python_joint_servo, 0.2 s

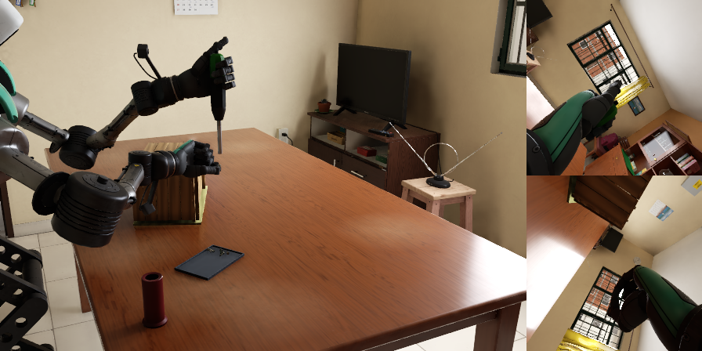R joints 66 50 -82 120 -21 -46 7, 579 -68 207, 96 -23 -16, 23 97 4, 0, tips 17 40 106, 19 52 108, 7 45 63, -10 43 56, -22 42 51. L joints 58 8 -51 103 -31 -47 153, 596 -112 458, 52 -81 26, -81 -57 -14, 0, tips 67 -94 79, 21 -37 82, 6 -28 71, -11 -29 70, -29 -44 76. Torso joints 232. Base. Camera 156 -1243 582, 39 87 -30, 91 -41 0
right.servo_j([1.158, 0.867, -1.424, 2.103, -0.359, -0.800, 0.113])
right.gripper.move(0.000)
right.move_thumb(0.017, 0.040, 0.106)
right.move_index(0.019, 0.052, 0.108)
right.move_middle(0.007, 0.045, 0.063)
right.move_ring(-0.010, 0.043, 0.056)
right.move_little(-0.022, 0.042, 0.051)
left.servo_j([1.012, 0.147, -0.885, 1.799, -0.545, -0.823, 2.668])
left.gripper.move(0.000)
left.move_thumb(0.067, -0.094, 0.079)
left.move_index(0.021, -0.037, 0.082)
left.move_middle(0.006, -0.028, 0.071)
left.move_ring(-0.011, -0.029, 0.070)
left.move_little(-0.029, -0.044, 0.076)
torso.move(0.232)
base.move(0.000, 0.000, 0.000)

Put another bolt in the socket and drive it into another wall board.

right.servo_j([1.154, 0.867, -1.425, 2.101, -0.364, -0.800, 0.116])
right.move_thumb(0.017, 0.044, 0.104)
right.move_index(0.020, 0.047, 0.105)
right.move_ring(-0.011, 0.043, 0.056)
right.move_little(-0.021, 0.041, 0.052)
left.servo_j([0.976, 0.168, -0.898, 1.801, -0.571, -0.797, 2.676])
left.move_thumb(0.064, -0.096, 0.080)
left.move_index(0.021, -0.036, 0.079)
left.move_middle(0.006, -0.030, 0.066)
left.move_ring(-0.011, -0.030, 0.066)
left.move_little(-0.029, -0.043, 0.075)
torso.move(0.233)
